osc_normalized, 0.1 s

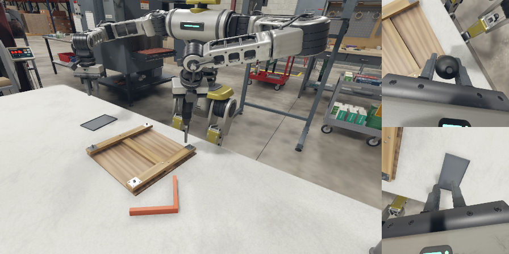R 411 -311 172, 0 0 -100, 58 -82 0, 24. L 325 141 199, -31 -31 -90, -71 70 0, 36. Base. Camera 857 522 481, -73 -49 -48, -58 82 4

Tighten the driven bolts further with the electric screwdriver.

[0.000, 0.000, 0.000, 0.000, 0.000, 0.000, 0.57, 0.000, 0.000, -0.006, 0.000, 0.000, 0.000, 0.53, 0.000, 0.000, 0.000]
